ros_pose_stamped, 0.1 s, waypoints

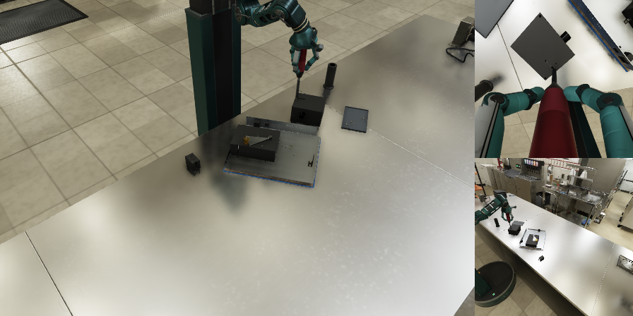R 387 0 209, 0 1 -100, -68 -73 -1, 28, tips 0 -22 152, 20 12 151, -19 11 152. Base. Camera 1154 -1002 932, -54 48 -69, 67 74 0
pose: {position: {x: 0.3867, y: -0.0002, z: 0.2092}, orientation: {x: -0.931, y: 0.365, z: 0.002, w: 0.007}}
gripper: {position: 0.0282}
thumb: {thumb_x: 0.0000, thumb_y: -0.0225, thumb_z: 0.1517}
index: {index_x: 0.0202, index_y: 0.0116, index_z: 0.1515}
middle: {middle_x: -0.0186, middle_y: 0.0107, middle_z: 0.1516}
base: {forward: 0.0000, left: 0.0000, turn_left: 0.000}

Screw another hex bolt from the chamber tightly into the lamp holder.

pose: {position: {x: 0.3866, y: 0.0004, z: 0.2093}, orientation: {x: -0.931, y: 0.365, z: 0.004, w: 0.004}}
gripper: {position: 0.0142}
thumb: {thumb_x: 0.0010, thumb_y: 0.0027, thumb_z: 0.1378}
index: {index_x: -0.0188, index_y: 0.0027, index_z: 0.1285}
middle: {middle_x: 0.0154, middle_y: 0.0017, middle_z: 0.1307}
base: {forward: 0.0004, left: 0.0000, turn_left: 0.001}
